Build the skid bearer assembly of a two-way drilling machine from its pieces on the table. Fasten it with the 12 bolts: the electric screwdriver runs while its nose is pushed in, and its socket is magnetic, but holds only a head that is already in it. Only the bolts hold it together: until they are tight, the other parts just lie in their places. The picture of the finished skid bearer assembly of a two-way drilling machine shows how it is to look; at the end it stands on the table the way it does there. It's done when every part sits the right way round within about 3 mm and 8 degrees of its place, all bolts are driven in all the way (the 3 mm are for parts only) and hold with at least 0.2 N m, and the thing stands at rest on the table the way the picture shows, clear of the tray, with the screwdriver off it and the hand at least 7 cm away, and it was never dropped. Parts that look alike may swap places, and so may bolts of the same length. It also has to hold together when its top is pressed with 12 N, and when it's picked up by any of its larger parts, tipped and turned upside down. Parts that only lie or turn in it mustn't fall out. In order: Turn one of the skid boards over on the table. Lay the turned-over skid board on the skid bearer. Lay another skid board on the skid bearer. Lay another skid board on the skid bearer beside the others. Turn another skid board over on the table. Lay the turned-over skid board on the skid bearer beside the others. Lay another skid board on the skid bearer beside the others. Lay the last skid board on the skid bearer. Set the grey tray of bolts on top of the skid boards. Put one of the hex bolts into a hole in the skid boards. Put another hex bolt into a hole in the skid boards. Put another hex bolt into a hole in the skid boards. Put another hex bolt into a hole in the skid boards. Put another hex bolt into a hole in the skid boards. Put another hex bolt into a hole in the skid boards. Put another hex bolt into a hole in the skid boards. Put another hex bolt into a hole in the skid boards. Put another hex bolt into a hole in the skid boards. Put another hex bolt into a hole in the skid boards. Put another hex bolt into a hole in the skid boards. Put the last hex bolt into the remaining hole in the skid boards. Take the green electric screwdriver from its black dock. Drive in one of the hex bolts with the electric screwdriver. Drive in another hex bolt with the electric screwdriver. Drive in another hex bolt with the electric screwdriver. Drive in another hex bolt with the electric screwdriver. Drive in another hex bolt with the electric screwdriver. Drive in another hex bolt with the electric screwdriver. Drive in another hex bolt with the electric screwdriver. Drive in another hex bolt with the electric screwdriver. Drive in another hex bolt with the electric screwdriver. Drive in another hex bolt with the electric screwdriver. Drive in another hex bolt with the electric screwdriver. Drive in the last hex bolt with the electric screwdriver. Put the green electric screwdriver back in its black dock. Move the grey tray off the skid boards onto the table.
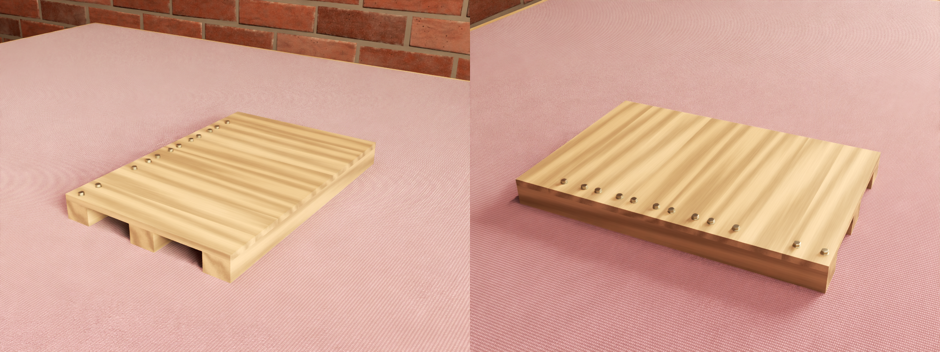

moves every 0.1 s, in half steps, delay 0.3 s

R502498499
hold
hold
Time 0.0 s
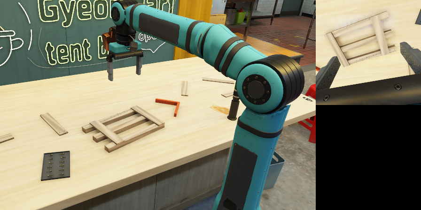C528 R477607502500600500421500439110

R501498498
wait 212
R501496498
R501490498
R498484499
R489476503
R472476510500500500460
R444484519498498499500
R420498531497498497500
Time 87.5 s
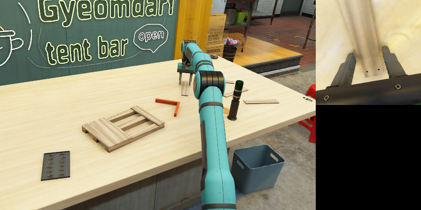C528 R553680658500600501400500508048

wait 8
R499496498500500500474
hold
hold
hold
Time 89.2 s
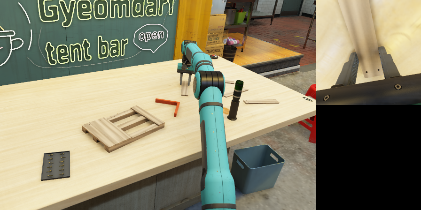C528 R554680658500600501400500508038

R499466496
R499472498
hold
hold
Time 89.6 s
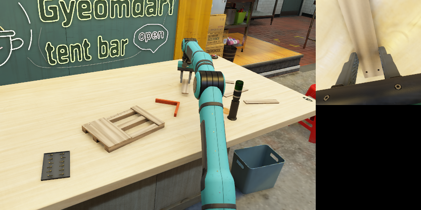C528 R554675658500600501400500508038

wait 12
R499494496
R493490490500498500500
R483484478500496500500
R471472458500492500500
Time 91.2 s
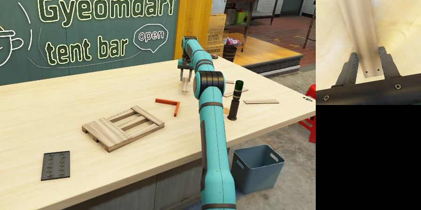C528 R553674658500600501400500508038

R458464438500488500500
R445458417500484500500
R432458405500482500500
R422462398500480500500
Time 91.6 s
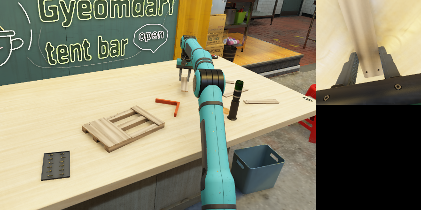C528 R550671653500600501400500504038

R418464397500480500500
R417468392500480500500
R418472388500480500500
R421478385499480502500
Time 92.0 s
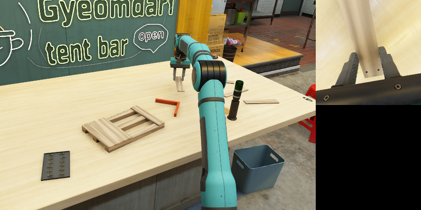C528 R538665637500600501400500493038

R423482386499480502500
R425484388499480502500
R424484390500480500500
R420486389500480500500
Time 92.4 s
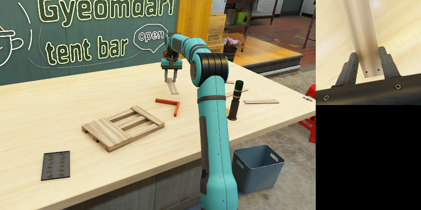C528 R523662617500600501402500480038

R418488388500480500500
R419490385500478500500
R422490381498478501500
R422492381498480501500
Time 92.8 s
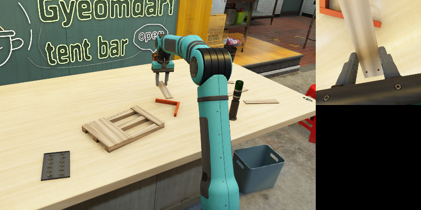C528 R512660601500600502404500470038

R419496385498480501500
R419500386500480500500
R419500386500478500500
R420500389500480500500
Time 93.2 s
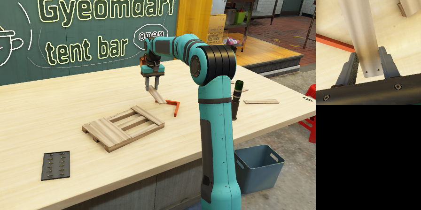C528 R498659580500600501409500458038

R419500393499480502500
R422502396499480502500
R426508397499480502500
R427512393500480500500
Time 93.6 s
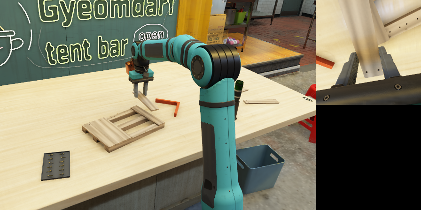C528 R486660564500600501414501449038

R427520393500480500500
R429526396498480499500
R435534404498482501500
R445538423498486501500
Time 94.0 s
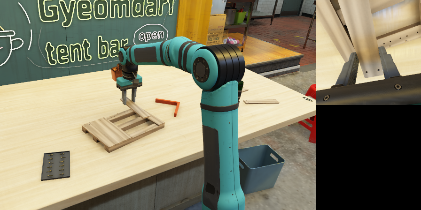C528 R472663545500600502422501438038

R458538444499490502500
R475530465
R486520483
hold
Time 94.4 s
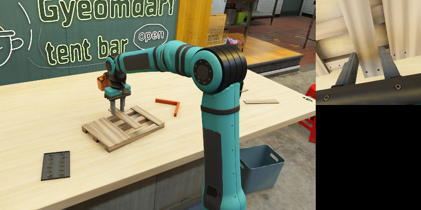C528 R464668534500600501427500432038

hold
hold
hold
hold
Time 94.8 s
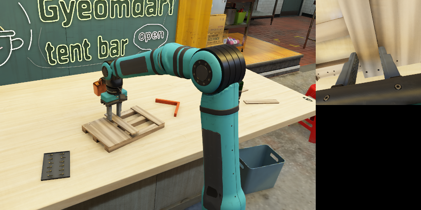C528 R462671532499600501427500431038

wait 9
R501498498
R502502499
R502504499
R502508499
R502510499
R503510497
R503508497
hold
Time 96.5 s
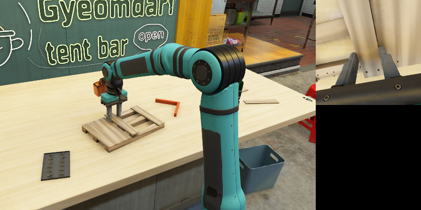C528 R462672532499600501427500431038

R501500498
R499498498
R499498498
hold
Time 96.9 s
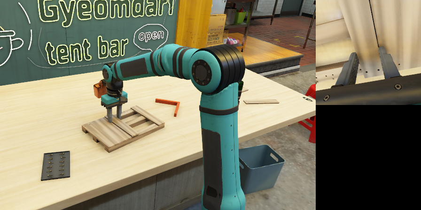C528 R463674531499600501427500431038

hold
hold
hold
hold
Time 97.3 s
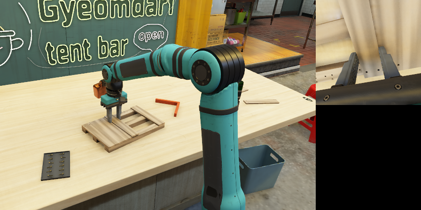C528 R462674531499600501427500431038

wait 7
R502498499500500500514
R502498499500500500506
hold
hold
hold
hold
hold
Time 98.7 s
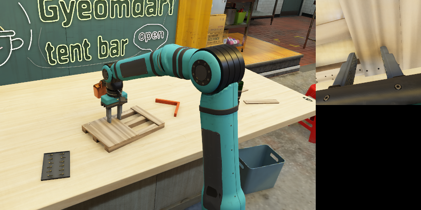C528 R462674531499600501427500431044

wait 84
R501494498
R500488500
R498476499
R499466498
R501454498
R502448499
R504452501
R502462501
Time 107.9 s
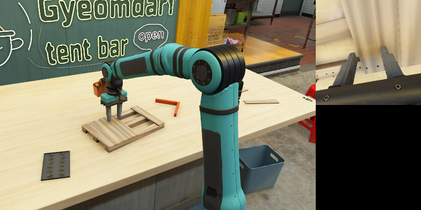C528 R462669531499600501427500431044

hold
R501488498
hold
hold
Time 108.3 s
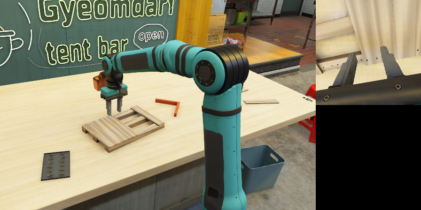C528 R462663531499600501427500431044

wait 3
B500497500
B499488500
B498474500
B496459500
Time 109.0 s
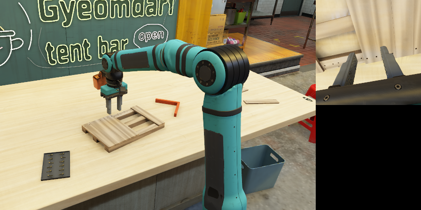C528 R462663531499600501427500431044

B495447500
B494440500
B494436499
B494437499
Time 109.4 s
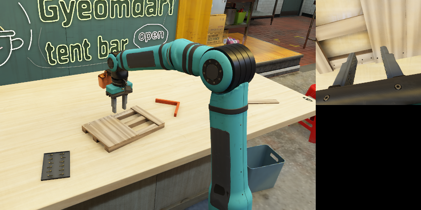C528 R472663537499600501427500431044

B495442499
B496451500
B497462500
B498477500
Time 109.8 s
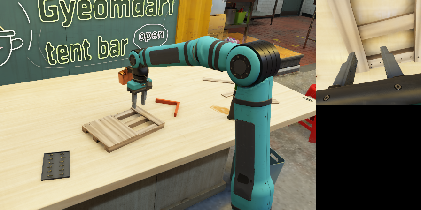C528 R494663551499600501427500431044

hold
hold
hold
hold
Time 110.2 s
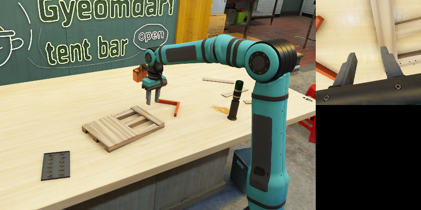C528 R506663559499600500427500431044

hold
hold
hold
hold
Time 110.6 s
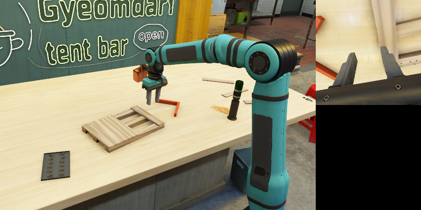C528 R505663558499600501427500431044

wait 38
R501496498
R502490499
R506480502500502500500
R514466508500508500500
R526456524500516500526
R547450547498528499500
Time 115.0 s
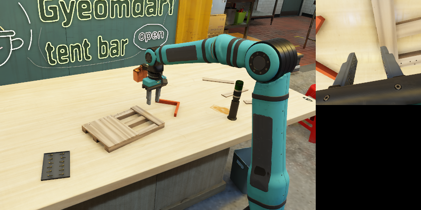C528 R505662558499600501427500431044

R567454570498538499500
R587464588499546498500
R596474597499552498500
R602482599497556497500
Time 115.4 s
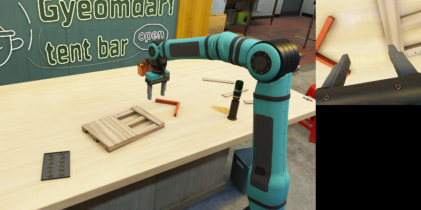C528 R513654566499600500417499444070

R602488599497556497500
R603490595499556498500
R604494593499556498500
R606496594498558499500
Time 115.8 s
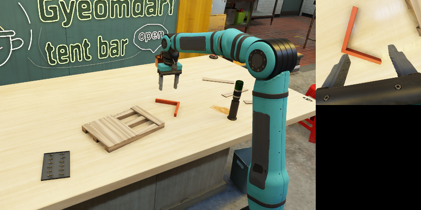C528 R527651581500600498405499469070

R605498596498558499500
R602500599496556499500
R598500598498556499500
R599504596498556499500
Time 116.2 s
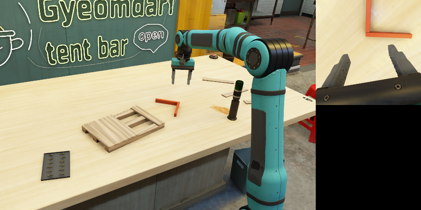C528 R546651599499600496400499505070

R602506593498558499500
R604508591498556499500
R604508593498556499500
R604508591498556499500
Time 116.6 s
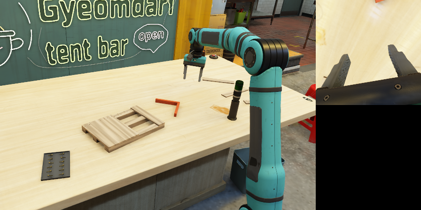C528 R562652615497600495407499537070

R604508591498556501500
R604510591498556501500
R603514595498556501500
R600516598498556501500
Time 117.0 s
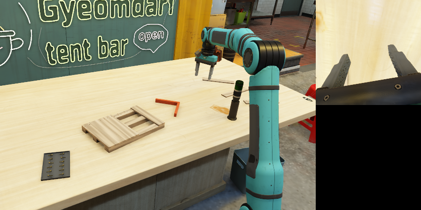C528 R577653629495600494421500561070

R598518600499556502500
R597520602499556502500
R599522602499556502500
R600526600499556502500
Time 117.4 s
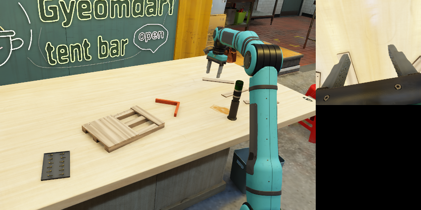C528 R594656645492599495445500583070

R601528596499556502500
R600532592501556502500
R599534588501554502500
R590538583501550502500
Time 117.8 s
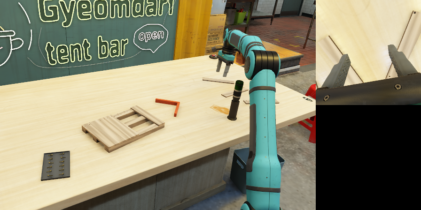C528 R610660662489599497474500597070

R579538571499542502500
R558538552500532500500
R540532533500522500500
R521522514
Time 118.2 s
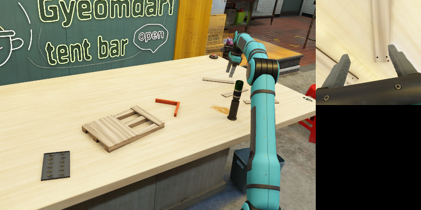C528 R625667677487599501503500600070

hold
R502504499
hold
hold
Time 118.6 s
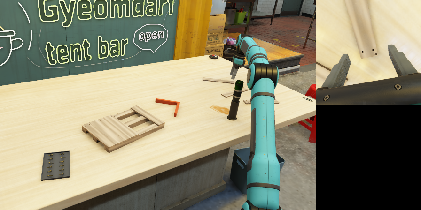C528 R631672681487599502513500599070

hold
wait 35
R501498496502500501497
R504502495
R507510492500500500497
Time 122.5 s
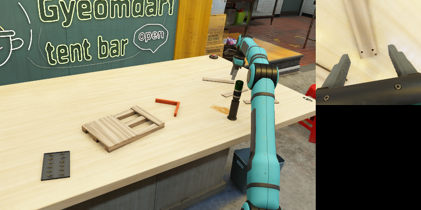C528 R631672681487599502513500599068

R511518491
R513526491500502500497
R514530489
R511526491500500500497
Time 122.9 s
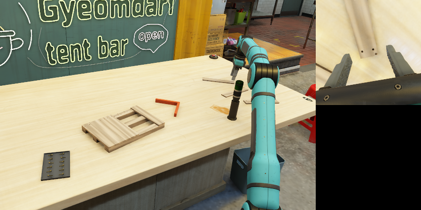C528 R632674680487599502513500599064

R507522492500500500500
R501516496500500500497
R499510498
R499504498500500500497
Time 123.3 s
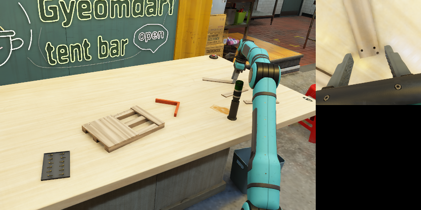C528 R634679679486599502513500599058

hold
R501498498500500500497
hold
R501496498500500500497
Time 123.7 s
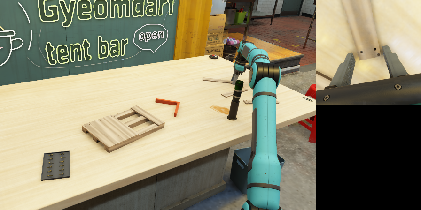C528 R633681679486599502513500599052

hold
R499496496501500498497
hold
R499496498502500501497
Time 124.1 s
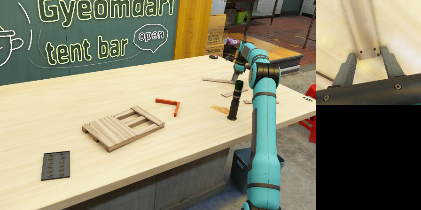C528 R634681679486599502513500599043

hold
R501496498500500500497
hold
R499496498500500500497
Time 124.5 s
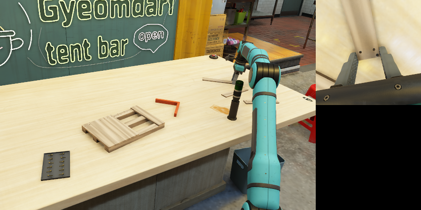C528 R633681679486599502513500599040

hold
hold
hold
hold
